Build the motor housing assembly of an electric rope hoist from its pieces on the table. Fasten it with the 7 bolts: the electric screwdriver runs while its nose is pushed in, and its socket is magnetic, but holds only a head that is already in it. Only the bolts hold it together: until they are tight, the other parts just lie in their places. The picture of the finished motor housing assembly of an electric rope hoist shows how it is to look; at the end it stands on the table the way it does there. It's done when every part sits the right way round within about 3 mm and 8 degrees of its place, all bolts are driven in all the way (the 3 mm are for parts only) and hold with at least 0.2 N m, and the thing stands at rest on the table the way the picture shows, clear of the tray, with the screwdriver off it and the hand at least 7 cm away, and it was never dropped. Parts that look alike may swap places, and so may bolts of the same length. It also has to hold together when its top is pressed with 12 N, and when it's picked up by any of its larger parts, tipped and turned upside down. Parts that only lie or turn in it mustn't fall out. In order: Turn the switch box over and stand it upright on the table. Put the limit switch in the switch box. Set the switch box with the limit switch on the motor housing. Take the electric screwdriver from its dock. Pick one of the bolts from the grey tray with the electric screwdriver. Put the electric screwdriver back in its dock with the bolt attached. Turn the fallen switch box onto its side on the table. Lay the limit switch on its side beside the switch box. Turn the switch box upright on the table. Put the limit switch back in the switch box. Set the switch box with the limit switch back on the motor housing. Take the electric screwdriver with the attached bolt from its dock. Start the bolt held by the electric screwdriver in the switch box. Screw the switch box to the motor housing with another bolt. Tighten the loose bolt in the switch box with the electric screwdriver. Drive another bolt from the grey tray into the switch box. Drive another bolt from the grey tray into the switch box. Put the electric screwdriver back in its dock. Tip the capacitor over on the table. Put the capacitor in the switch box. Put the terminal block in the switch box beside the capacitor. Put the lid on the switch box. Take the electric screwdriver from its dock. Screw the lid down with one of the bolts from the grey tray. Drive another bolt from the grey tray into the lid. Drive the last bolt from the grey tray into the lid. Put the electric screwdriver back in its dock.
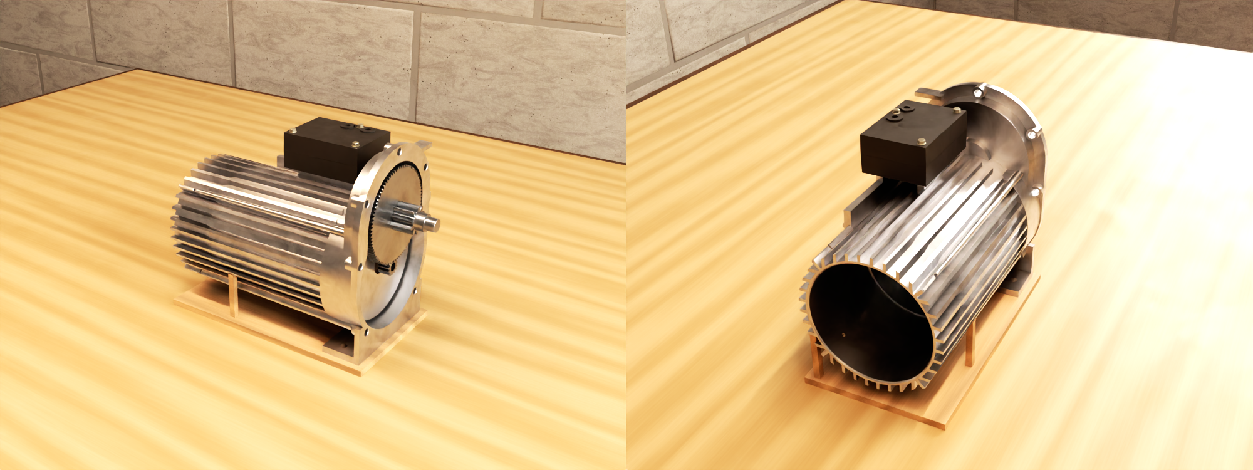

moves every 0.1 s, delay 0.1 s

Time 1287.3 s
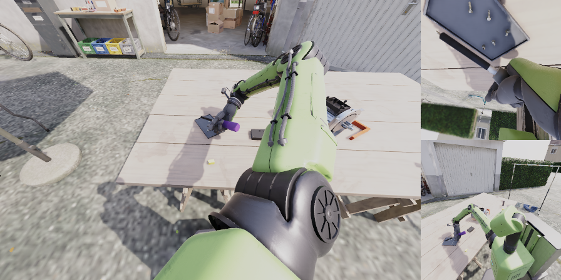C550 R497603356426486434507595471000t510559619i519547619m506545575r491537567e557539342 E452550

hold
hold
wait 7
R499495500
R499487500e500490500
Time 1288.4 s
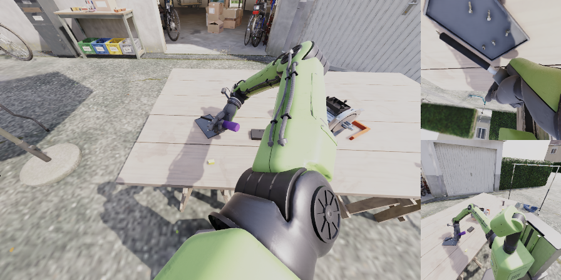C550 R497603356426486434507595471000t510559619i519547619m506545575r491537567e557539342 E452550

R499480500e500482500
R500476500e500477500
R500477500e500478500
R499483500
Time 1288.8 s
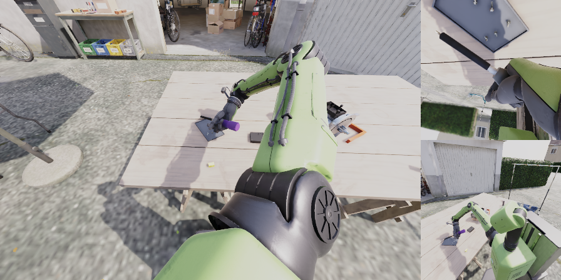C550 R497602356426485434507595471000t510559619i519547619m506545575r491537567e557539342 E452550

R499492500
hold
hold
hold
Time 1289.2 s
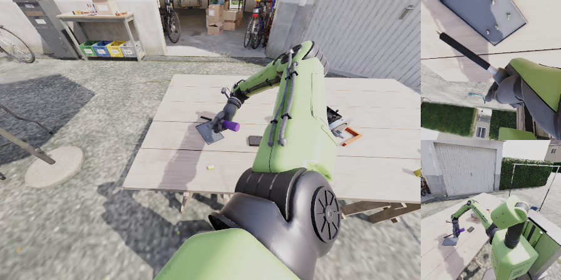C550 R497603356426485434507595471000t510559619i519547619m506545575r491537567e557539342 E452550

hold
hold
R500498500
R500493500
R499486500e500487500
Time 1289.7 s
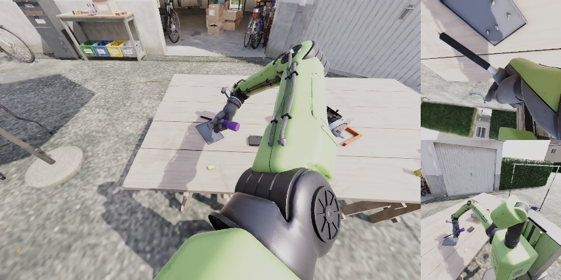C550 R497603356426485434507595471000t510559619i519547619m506545575r491537567e557539342 E452550

R499479500e500481500
R499476500e500477500
R499478500e500478500
R500484499
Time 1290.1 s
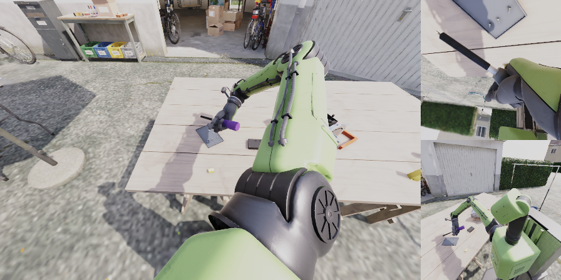C550 R497602356426485434507595471000t510559619i519547619m506545575r491537567e557539342 E452550

R500493500
hold
hold
hold
